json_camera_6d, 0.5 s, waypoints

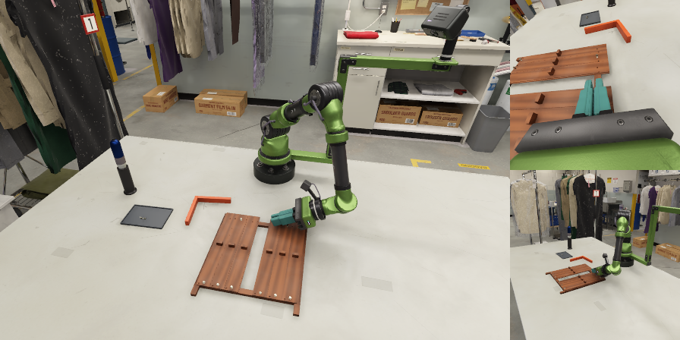R 67 159 934, -90 29 33, 12 -56 82, 6. Camera 691, -2 -83 -56
{"arm": {"position": [0.067, 0.159, 0.934], "rotation": [-0.422, -0.780, -0.463, 0.124, -0.555, 0.822], "gripper": 0.006}}

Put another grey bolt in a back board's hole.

{"arm": {"position": [0.066, 0.160, 0.935], "rotation": [-0.422, -0.779, -0.463, 0.124, -0.555, 0.822], "gripper": 0.000}}
